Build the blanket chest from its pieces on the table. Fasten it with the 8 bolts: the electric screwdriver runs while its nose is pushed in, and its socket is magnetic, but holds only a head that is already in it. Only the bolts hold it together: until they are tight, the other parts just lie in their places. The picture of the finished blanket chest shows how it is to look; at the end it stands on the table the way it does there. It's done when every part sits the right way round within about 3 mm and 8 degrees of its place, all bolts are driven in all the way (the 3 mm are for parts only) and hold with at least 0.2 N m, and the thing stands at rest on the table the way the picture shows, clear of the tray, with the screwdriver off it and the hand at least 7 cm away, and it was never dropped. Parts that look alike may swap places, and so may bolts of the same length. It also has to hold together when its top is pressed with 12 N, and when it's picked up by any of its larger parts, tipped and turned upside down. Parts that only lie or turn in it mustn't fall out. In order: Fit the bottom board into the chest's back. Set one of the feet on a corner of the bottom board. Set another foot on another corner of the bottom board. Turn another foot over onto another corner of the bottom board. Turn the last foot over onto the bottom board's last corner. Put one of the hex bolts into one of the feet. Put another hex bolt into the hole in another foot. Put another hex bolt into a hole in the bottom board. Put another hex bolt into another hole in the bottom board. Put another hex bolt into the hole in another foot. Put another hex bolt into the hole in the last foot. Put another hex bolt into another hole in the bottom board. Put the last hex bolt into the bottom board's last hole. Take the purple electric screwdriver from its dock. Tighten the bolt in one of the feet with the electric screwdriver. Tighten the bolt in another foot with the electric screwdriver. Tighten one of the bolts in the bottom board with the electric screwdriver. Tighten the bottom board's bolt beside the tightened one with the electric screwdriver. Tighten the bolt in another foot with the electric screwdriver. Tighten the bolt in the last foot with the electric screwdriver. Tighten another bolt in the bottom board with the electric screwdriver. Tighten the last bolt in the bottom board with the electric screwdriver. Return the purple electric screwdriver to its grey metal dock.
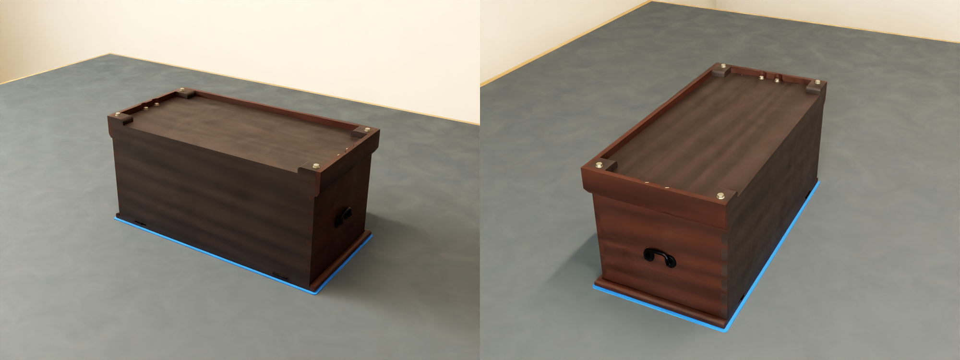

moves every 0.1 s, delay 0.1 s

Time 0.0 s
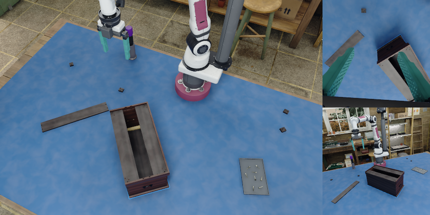C555 R462688436500600500591500458080

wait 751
R498503499500500500482
R491509497
R484517495
R476526494
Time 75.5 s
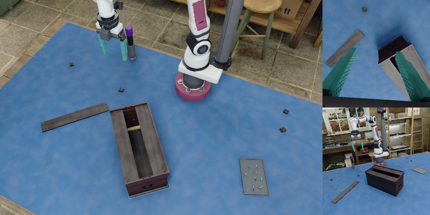C555 R458692435501600500591500458062

R471533493500502500500
R468538491500505501500
R466540491500509501500
R466540491499513501500
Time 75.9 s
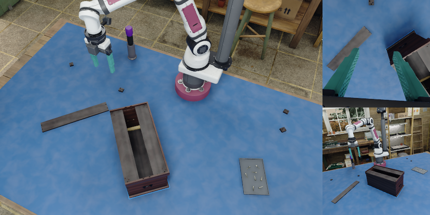C555 R445707431502600501587499451062

R466540491499515502500
R466540491500515502500
R467540491500516502500
R467540491499516502500
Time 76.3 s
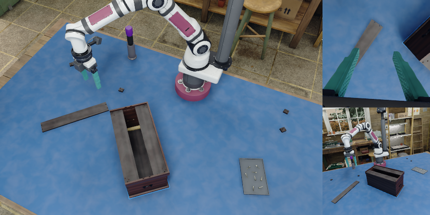C555 R431724427502600501574499433062

R467539491499516502500
R467540492500516501500
R468541492500516501500
R470541492499515502500
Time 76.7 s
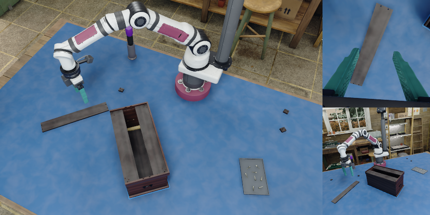C555 R417742423502600501557500418062

R473539492499515502500
R477535494500513502500
R482531496500510502500
R487527497499506502500
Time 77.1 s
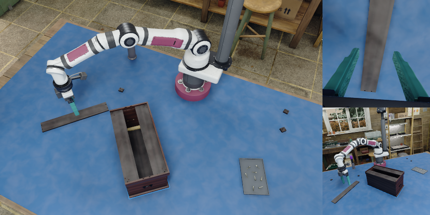C555 R407757421502600501540500409062

R491522497499503501500
R495517498
R498512500500500501500
R500506500
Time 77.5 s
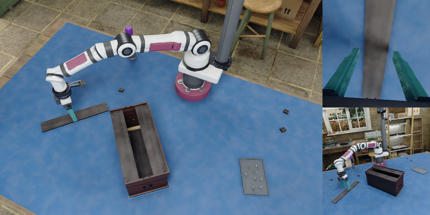C555 R405765420501600500538500408062

R500501500
hold
hold
hold
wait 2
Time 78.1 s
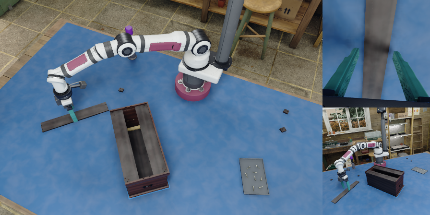C555 R405765420500600500538500408062

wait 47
R500502500
R500505500
R500507500
R500507500
R500506500
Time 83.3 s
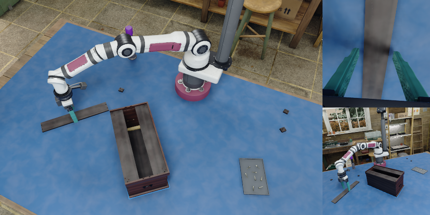C555 R405767420501600500538500408062

R501504500
R501503500
hold
hold
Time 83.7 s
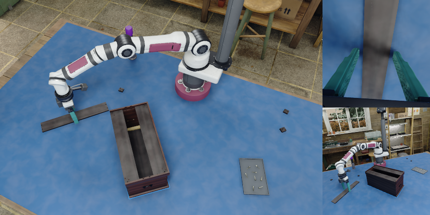C555 R405769420500600500538500408062

hold
R500501500500500500460
R500501500500500500460
R500500500500500500460
R500500500500500500460
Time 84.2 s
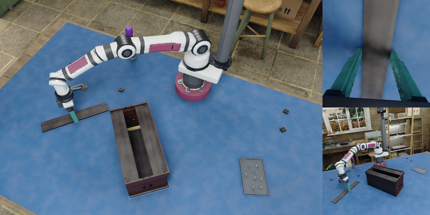C555 R405769420500600500538500408049

R500500500500500500490
R500500500500500500490
R500500500500500500490
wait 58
R500498500
R500490500
R501480500
R503468499500498500500
